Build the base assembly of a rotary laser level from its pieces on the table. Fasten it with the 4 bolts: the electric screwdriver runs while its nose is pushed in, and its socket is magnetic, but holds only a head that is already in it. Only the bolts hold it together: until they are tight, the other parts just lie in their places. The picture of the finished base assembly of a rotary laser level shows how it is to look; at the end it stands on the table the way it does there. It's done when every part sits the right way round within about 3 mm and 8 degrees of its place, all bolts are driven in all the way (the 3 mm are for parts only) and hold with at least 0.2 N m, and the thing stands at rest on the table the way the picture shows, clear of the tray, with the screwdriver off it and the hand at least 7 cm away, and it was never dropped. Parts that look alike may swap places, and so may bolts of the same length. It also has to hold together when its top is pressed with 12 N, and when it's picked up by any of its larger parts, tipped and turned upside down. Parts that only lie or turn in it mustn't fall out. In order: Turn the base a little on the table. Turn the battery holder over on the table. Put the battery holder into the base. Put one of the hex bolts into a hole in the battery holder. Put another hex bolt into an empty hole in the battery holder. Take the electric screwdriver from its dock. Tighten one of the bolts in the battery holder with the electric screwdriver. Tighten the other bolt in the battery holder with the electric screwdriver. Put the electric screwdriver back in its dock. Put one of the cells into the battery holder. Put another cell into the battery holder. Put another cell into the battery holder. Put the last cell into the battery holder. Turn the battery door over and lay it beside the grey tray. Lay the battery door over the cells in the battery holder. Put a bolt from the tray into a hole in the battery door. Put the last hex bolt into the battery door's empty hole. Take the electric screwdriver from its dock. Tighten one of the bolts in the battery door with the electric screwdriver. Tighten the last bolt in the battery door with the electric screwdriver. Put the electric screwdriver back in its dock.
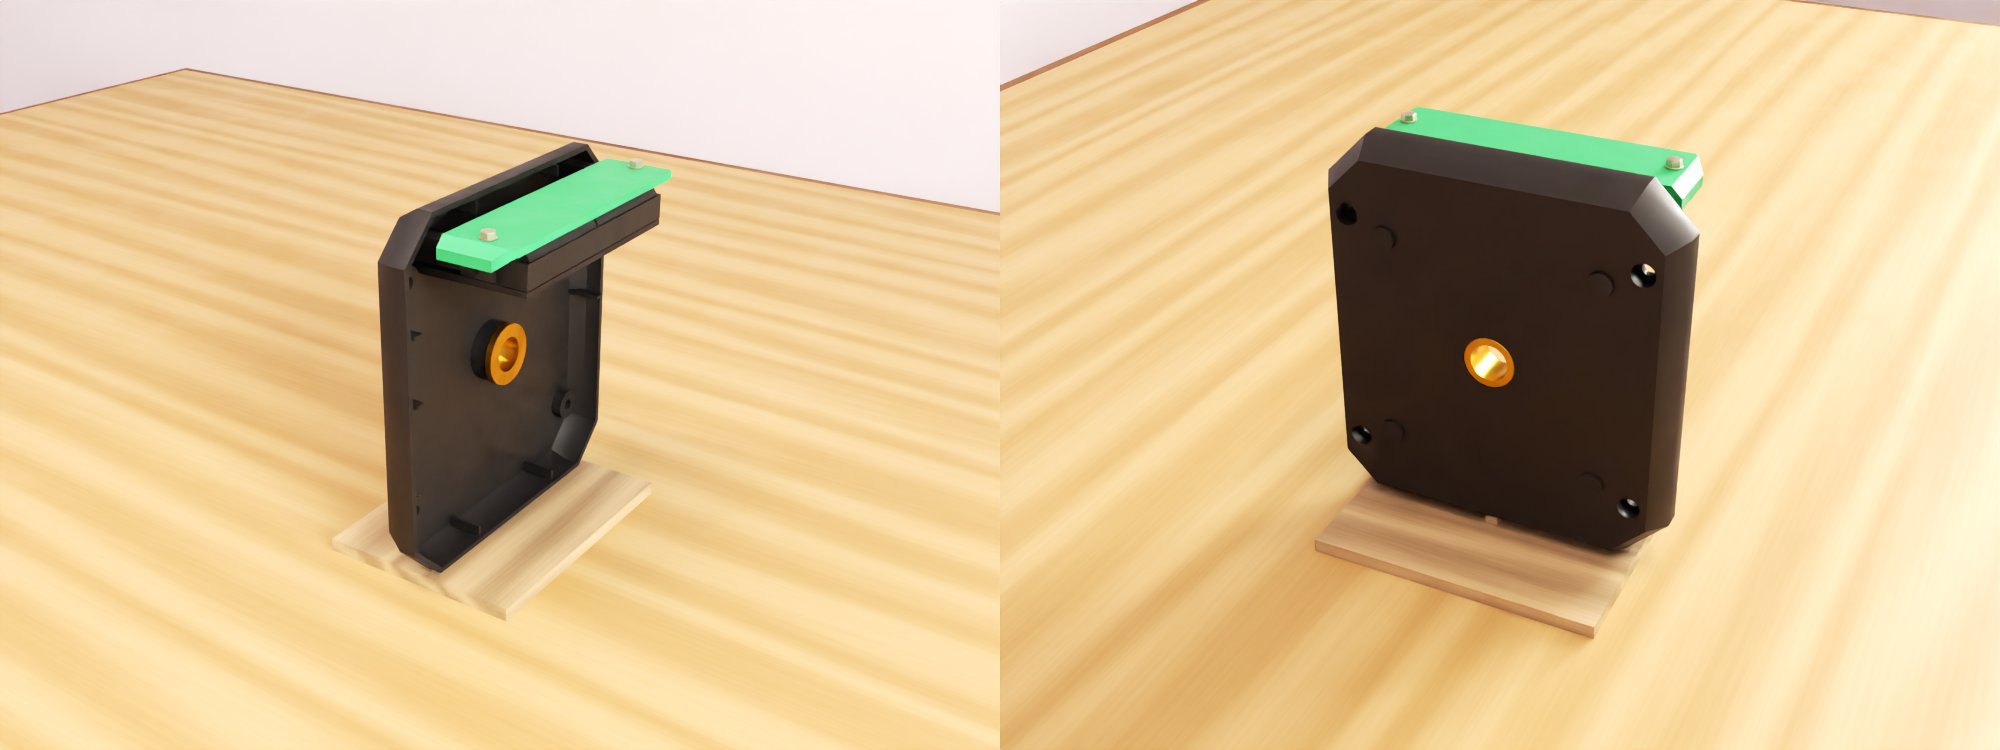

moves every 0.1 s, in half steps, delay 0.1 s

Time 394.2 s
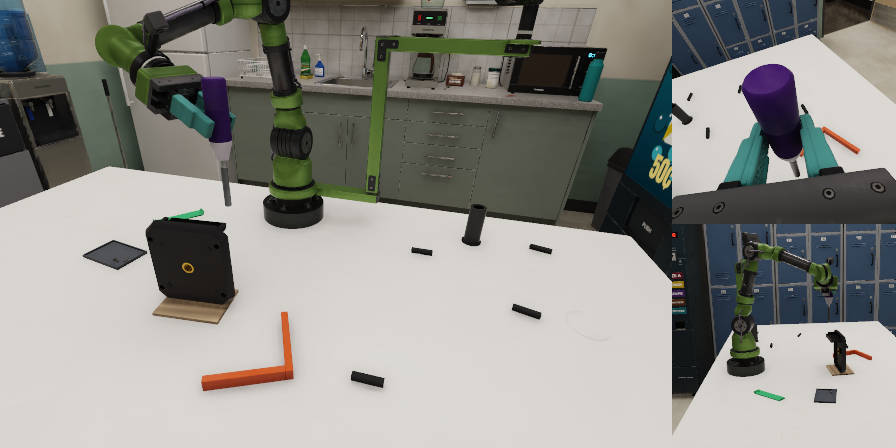C528 R456537397577545456450500413035e465489475

R453534505500516500500
R476534503
R493528500
hold
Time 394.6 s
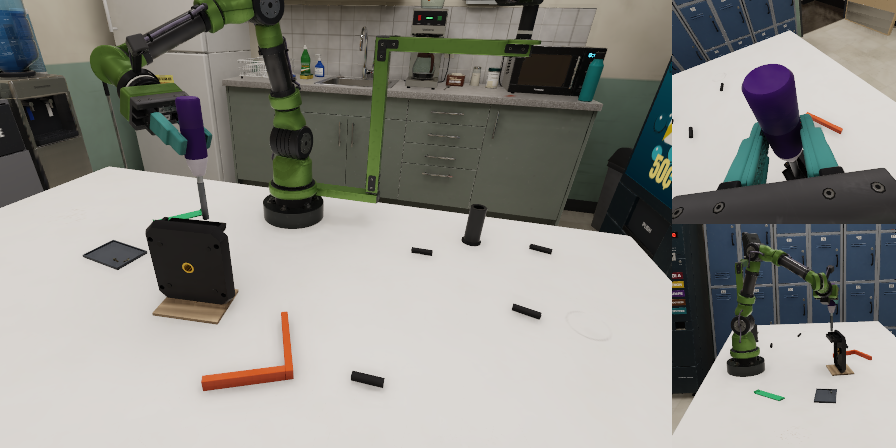C528 R447544398573545449442500418035e462490473

hold
R502498501
hold
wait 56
R495500504
